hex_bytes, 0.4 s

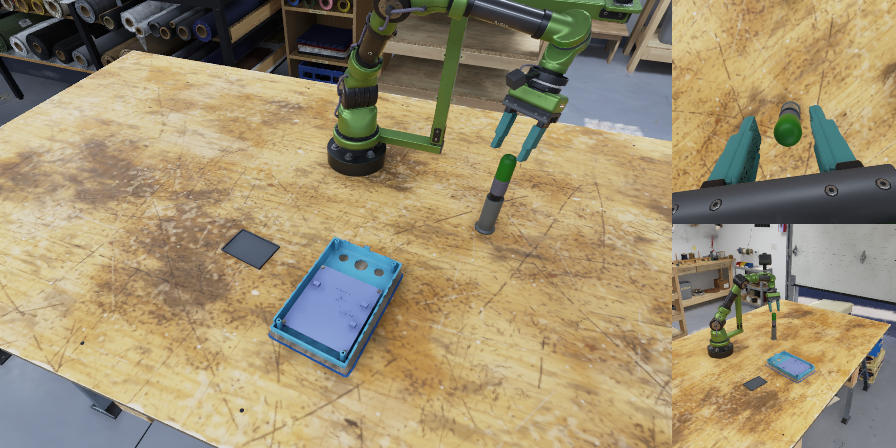R 344 482 678, -26 94 -21, -63 0 78, 50. Camera 1481, -1 72 70, 100 2 0

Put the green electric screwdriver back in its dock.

done
